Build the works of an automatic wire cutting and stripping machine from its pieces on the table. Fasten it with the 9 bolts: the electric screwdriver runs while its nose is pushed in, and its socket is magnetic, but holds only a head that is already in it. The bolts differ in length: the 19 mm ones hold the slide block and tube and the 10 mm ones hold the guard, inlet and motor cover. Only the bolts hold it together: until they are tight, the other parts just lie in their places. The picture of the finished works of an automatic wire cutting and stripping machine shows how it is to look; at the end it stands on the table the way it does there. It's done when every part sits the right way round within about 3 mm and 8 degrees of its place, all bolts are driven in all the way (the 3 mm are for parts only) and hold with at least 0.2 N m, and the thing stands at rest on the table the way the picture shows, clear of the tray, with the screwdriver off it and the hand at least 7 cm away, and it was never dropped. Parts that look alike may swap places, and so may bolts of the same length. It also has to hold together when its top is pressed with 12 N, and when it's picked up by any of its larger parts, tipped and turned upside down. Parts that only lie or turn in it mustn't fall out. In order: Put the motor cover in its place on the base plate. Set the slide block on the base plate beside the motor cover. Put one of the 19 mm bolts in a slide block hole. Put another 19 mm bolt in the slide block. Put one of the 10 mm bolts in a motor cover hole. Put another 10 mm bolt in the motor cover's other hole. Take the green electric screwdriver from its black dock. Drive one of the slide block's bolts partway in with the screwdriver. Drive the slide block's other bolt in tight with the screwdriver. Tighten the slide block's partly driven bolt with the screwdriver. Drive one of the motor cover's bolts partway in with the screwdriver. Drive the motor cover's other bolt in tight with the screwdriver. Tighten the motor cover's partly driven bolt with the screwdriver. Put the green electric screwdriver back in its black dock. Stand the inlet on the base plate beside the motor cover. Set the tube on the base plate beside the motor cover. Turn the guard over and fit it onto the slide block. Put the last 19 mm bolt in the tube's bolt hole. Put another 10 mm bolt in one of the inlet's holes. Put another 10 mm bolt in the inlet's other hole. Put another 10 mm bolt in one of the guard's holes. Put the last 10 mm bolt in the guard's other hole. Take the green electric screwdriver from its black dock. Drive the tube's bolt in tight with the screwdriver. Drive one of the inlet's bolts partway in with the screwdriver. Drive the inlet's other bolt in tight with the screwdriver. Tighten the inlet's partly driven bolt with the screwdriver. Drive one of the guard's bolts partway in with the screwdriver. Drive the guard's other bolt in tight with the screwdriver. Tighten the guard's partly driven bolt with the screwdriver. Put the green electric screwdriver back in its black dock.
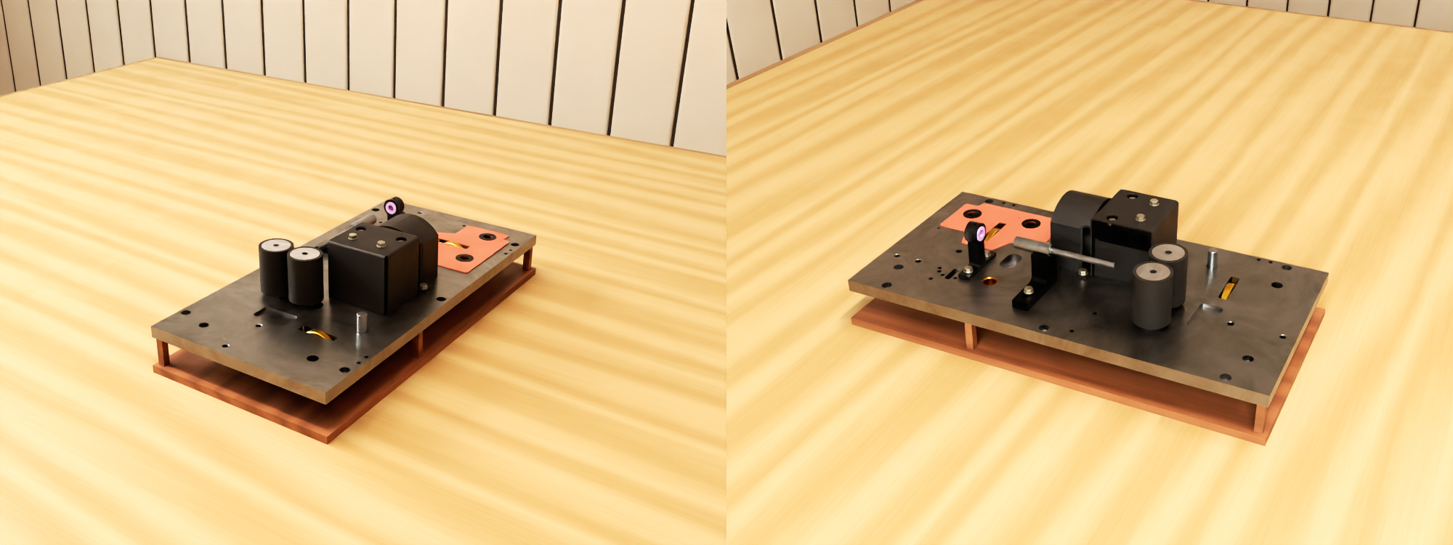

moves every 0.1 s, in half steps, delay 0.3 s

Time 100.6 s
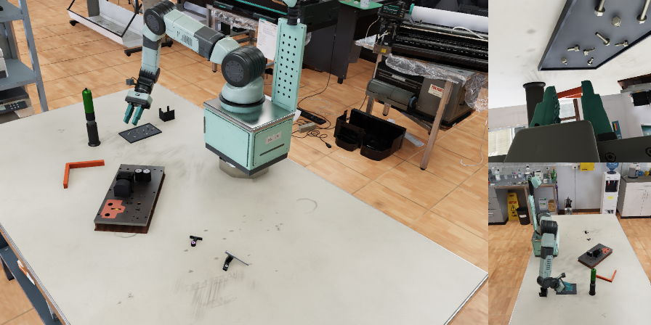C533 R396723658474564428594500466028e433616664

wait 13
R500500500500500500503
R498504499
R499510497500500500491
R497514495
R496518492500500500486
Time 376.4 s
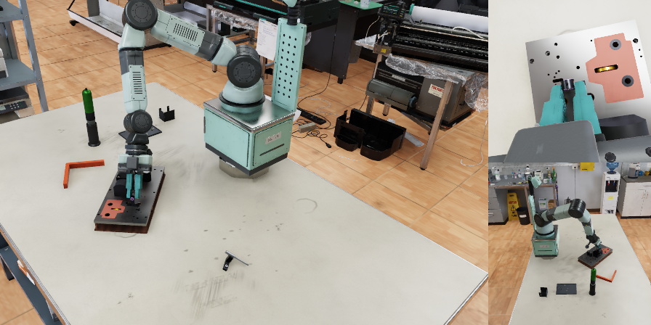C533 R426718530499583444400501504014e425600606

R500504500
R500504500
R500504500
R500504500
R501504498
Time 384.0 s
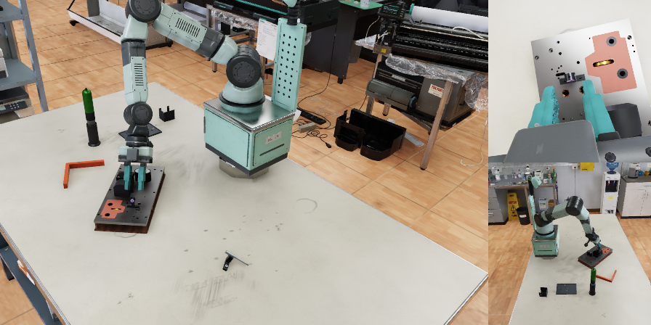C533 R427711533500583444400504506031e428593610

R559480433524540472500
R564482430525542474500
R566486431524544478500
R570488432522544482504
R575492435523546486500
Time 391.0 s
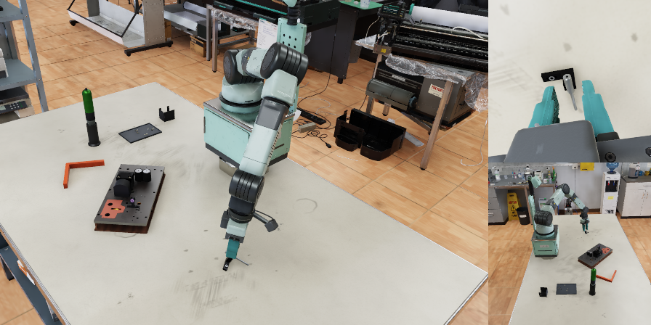C533 R504724482488599502519500598030e532606533

R498510499
R498510499
R499510502500500500503
R499510502
R497510501500500500496
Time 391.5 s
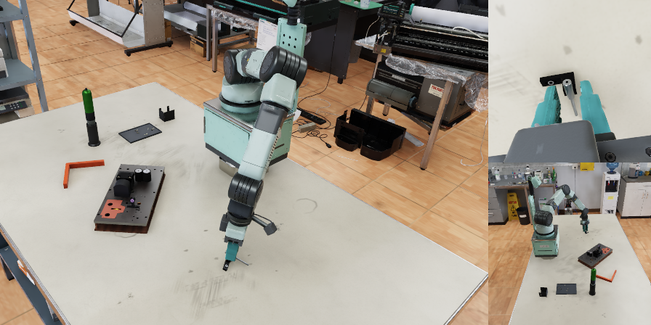C533 R504727482488599502519500598026e532608532

R498508499
R500506500
R500504500
hold
hold
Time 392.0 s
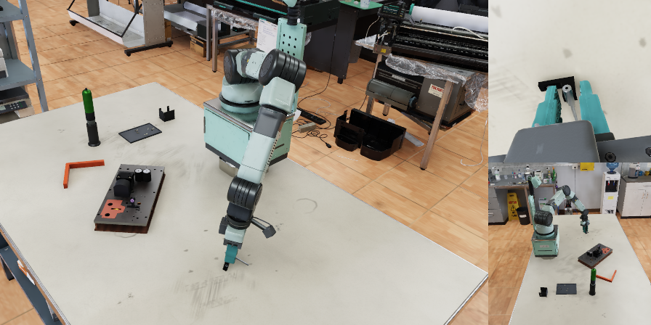C533 R503729482488599502519500598025e531610531

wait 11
R500500500500500500482
hold
hold
hold
hold
hold
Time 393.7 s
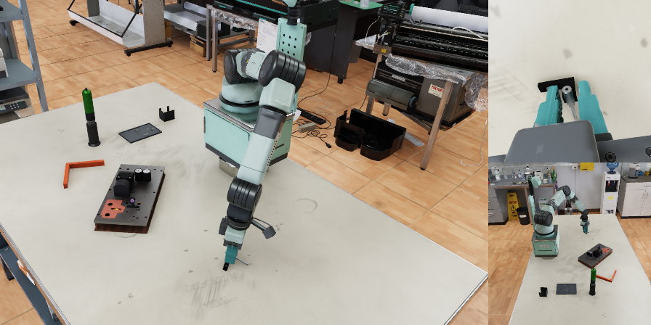C533 R503730482488599502519500598016e531611531

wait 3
R500496500
R500490500
R501478498
R501464498
R500452500
R500448500
R500458500
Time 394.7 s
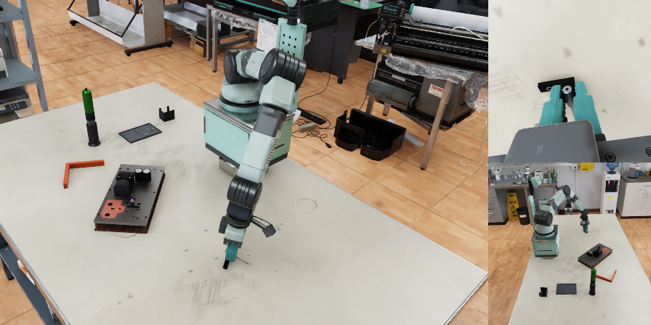C533 R503728482488599502519500598015e531609532

R500470500
R500486500
hold
hold
hold
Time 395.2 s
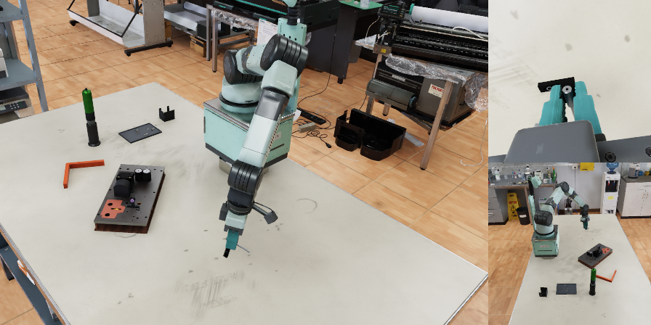C533 R503717482488599502519500598015e532601535

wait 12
R497498501
R488496505503494499500
R474492509504488499500
R455486515506480500500
R441482521511472499500
R425478527513464500500
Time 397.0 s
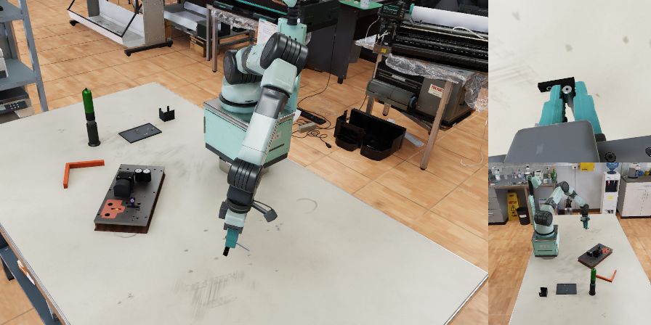C533 R502716482489599503517499598015e531600535

R415476532515458498500
R411476537516456497500
R410480545516454495500e442480505
R411480550516454495500
R417482551517454493500
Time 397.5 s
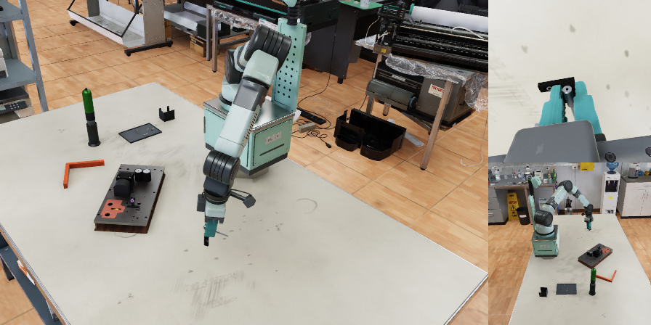C533 R485711488488599509489490599015e519595535

R416484555518454491500
R419488556516454488500
R423492560517452486500
R423496564517452485500
R431500566516454482500
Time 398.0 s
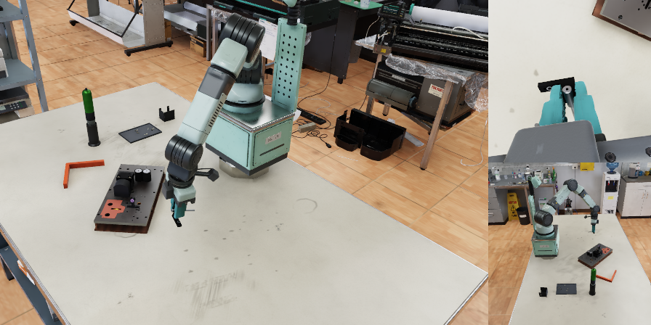C533 R462706502488598519448478583015e502590537

R432504571514452481500
R435506574513452479500
R443508574514454477500
R444512577512454476500
R451518570509458478500
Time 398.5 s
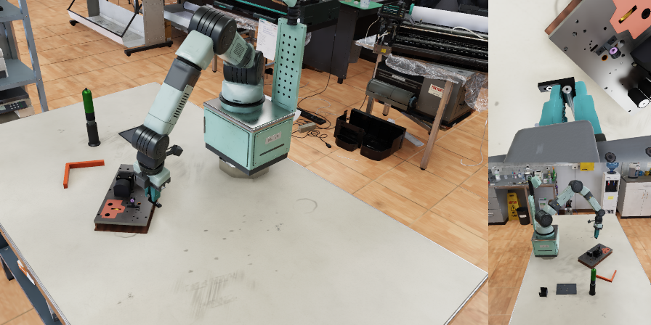C533 R442705520493596528415479548015e483588543

R463524558508466482500
R474532544507474485500
R485536529503484490500
R494536513501492496500
R498530506
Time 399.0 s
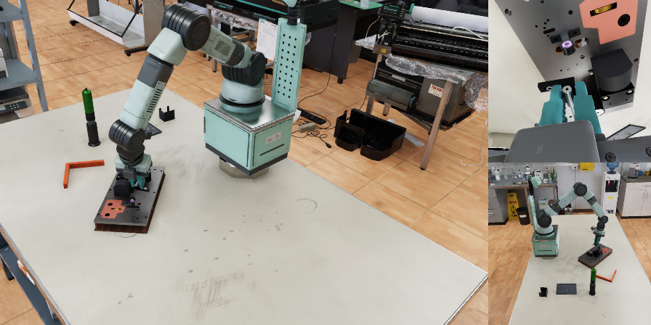C533 R429709538499593536401495510015e467589550

R497522501
R498514499
R501508498
hold
R500500500
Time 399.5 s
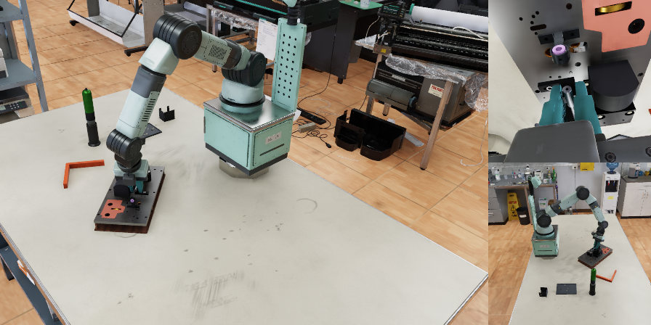C533 R427718542500593538400499502015e462595549

hold
R500498500501500498500
hold
R500500500
hold
hold
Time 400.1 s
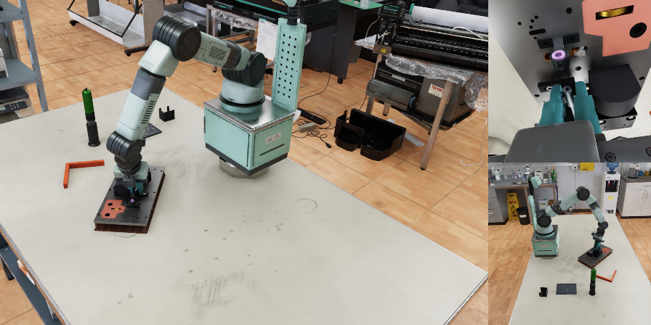C533 R427719542501593537400500502015e461596548

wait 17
R500502500
R500504500499500502500
R500506500
hold
R500504500
R500504500
hold
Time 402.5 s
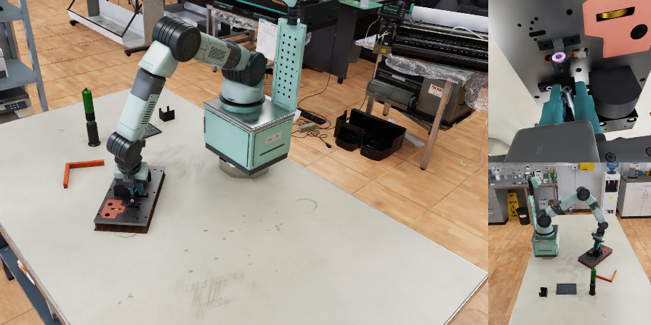C533 R427720542500593537400499502015e461597548

R502504501
R502506501
R500500500
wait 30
R502500501500500500515
R502500501500500500509
hold
hold
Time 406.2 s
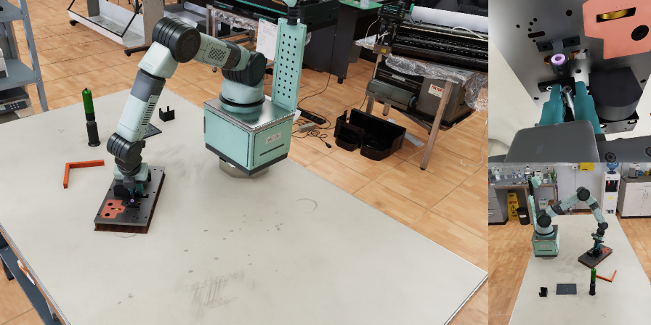C533 R427720542500593537400499502015e461597548

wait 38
R499498497
R499494497500500500504
R500484494
R499472491
R497460491
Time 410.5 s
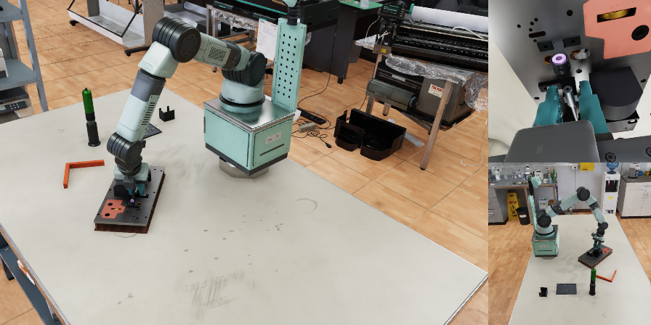C533 R427720542500593537400499502024e461597548

R493452496499502497504
R482454511497506497500
R468460528493508496500
R456472547492510493500
R449482563490512493505
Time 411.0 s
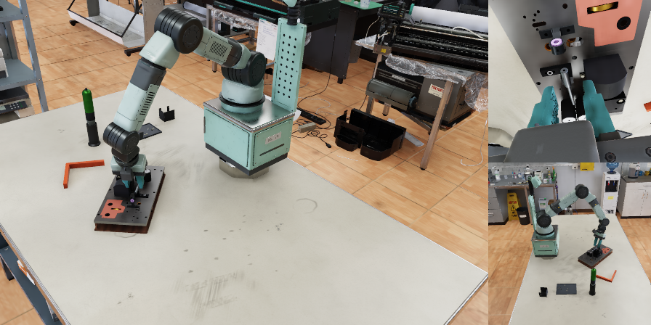C533 R426710541501593537400500503032e462592551

R445486575488514492500
R445488581486516491503
R451488583485516493500
R454488586485516495503
R460490586487514496500
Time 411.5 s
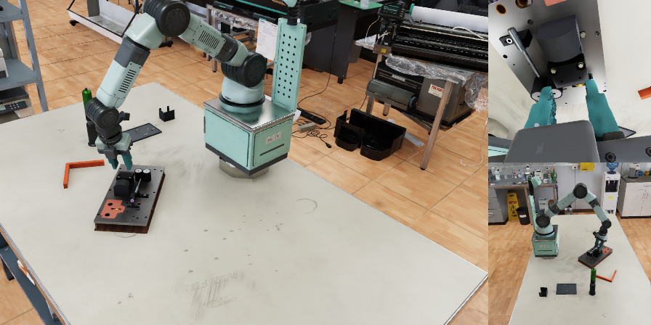C533 R413704556511596527401507514040e453585565

R462490593487514496503
R469492593484514497500
R473494592485514500503
R476494597485516500500
R480494596485514502503
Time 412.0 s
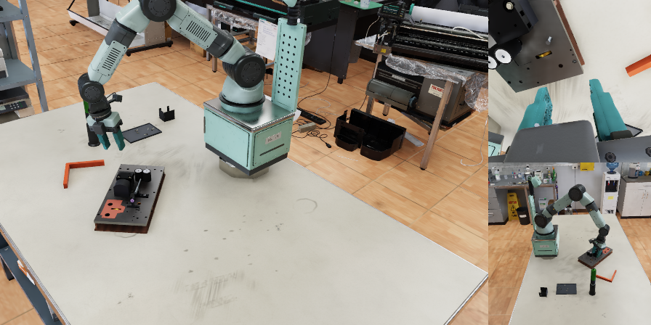C533 R402701580518598512404514526046e442582586

R485496596485514502500
R488496597485516502503
R492496598486516504500
R497496597486514506503
R502498599486514506500
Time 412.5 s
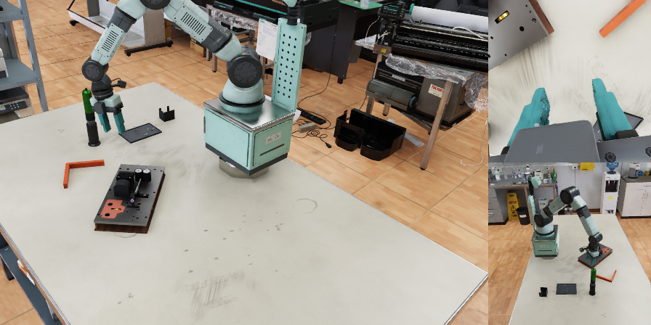C533 R397700605518598495409518536055e438579608

R507500597487514507503
R514500597487514508500e519498573
R518502596487514508500
R522502595489516509500
R524502596489516509505
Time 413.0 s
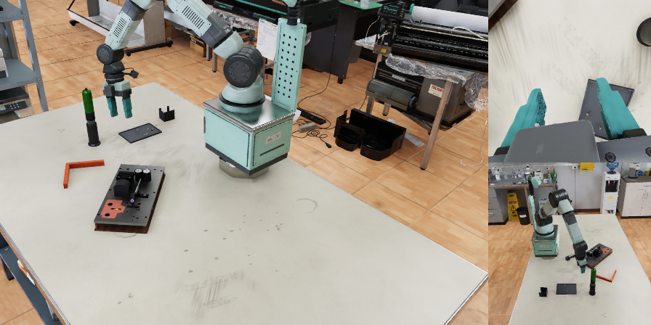C533 R397700632511598481413519546061e440578631

R529504593488516511500
R534506592490514512503
R541506590492514512500
R541506584491514514503
R548508586491516514500
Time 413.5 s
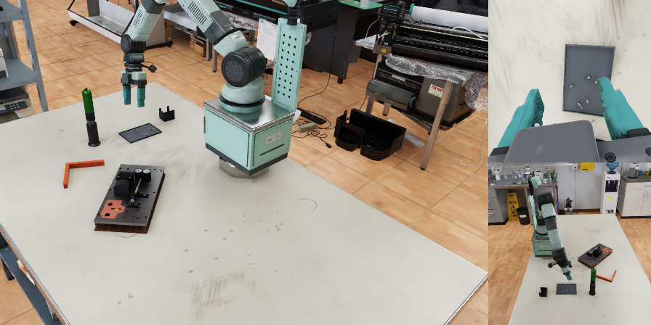C533 R404700657498595469419517556069e448579652

R551508583493516515503
R556510581495516515500
R560510582495516515503
R564510577495516515500
R565510573497516516500
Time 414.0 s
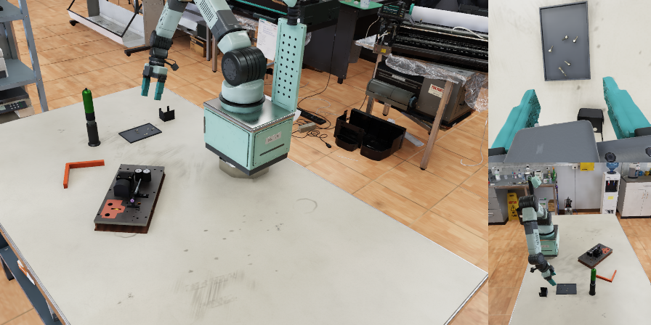C533 R416702680481591464426511566075e463581671

R560514561498516514500
R555522553498514512503
R534530532501510511500
R518538516500508506500
R500542500501504504500
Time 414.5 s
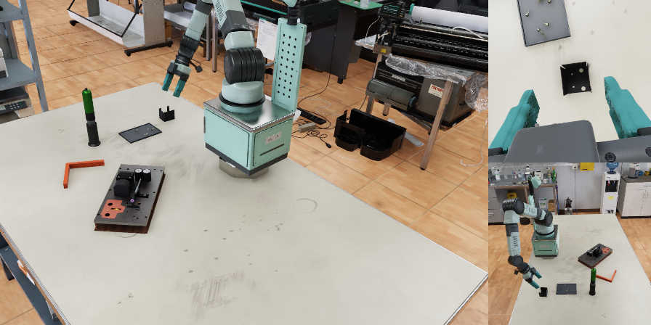C533 R433705699464586465435504576081e483585686

R488542490
R487532488
R490518493
R494508498
hold
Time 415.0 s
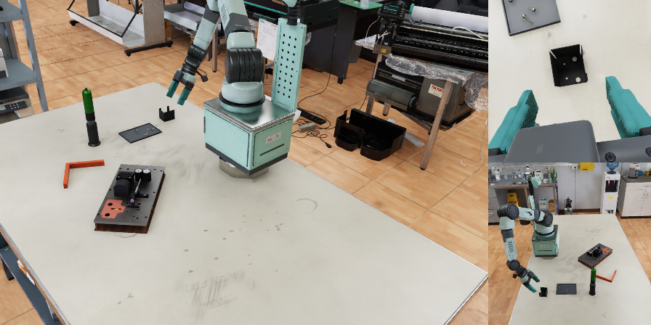C533 R435716701458585467438500579081e490594693

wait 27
R500500500500500500503
R498500499
R497502497500500500494
R497506497
R495508496501500498487
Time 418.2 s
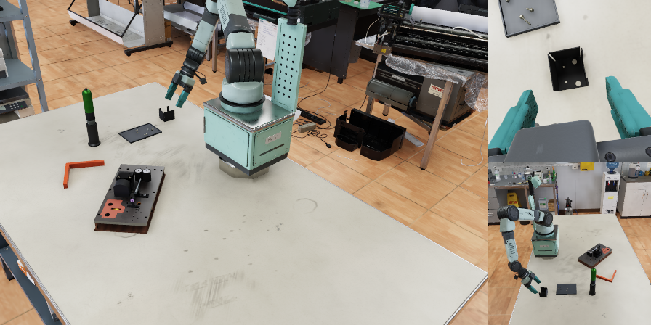C533 R434717700458585467438500579082e489596694

R493508496
R493508496501500498496
R495508496
R495506496500500500496
R495508496
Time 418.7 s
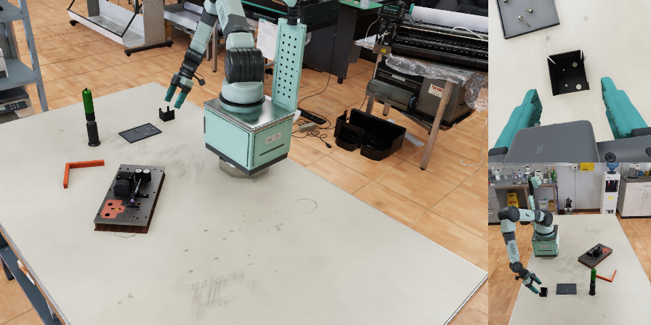C533 R433719699459585468438500579067e487597694

R495510496500500500496
R495510496
R497508497
R497510497
R495510496
